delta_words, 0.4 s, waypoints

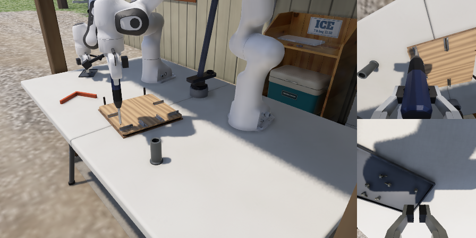R -586 545 1640, 1 100 0, 52 0 -85, 8. L -236 349 943, 0 100 1, -30 -1 95, 33. Camera 587, 0 48 88, 100 0 0

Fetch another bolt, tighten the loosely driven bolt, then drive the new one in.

R down 2 tipaway 0 open 10 L left 1 up 1 close 33
